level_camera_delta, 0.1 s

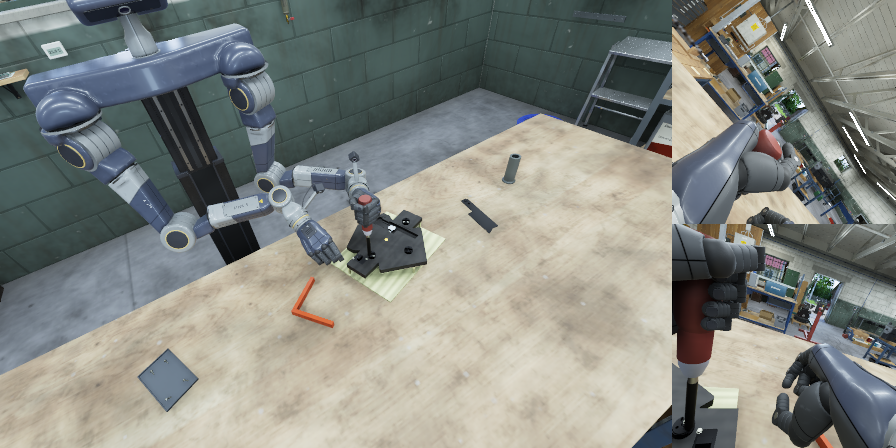R -72 685 586, 49 85 -19, 34 -39 -86, 0, tips 17 36 107, 18 58 107, 6 43 74, -10 40 66, -22 39 60. L -25 555 612, -53 -15 -84, -85 10 52, 0, tips 36 -63 102, 19 -35 72, 6 -34 70, -9 -31 65, -22 -30 63. Base. Camera 829, -8 68 73, 99 12 0

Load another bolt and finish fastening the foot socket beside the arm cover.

R500500500t500500499i500500500m500500500r500500500l500500500 L500502502500500500501t498498499i501491485m499487489r498487489l501491484 B500500500
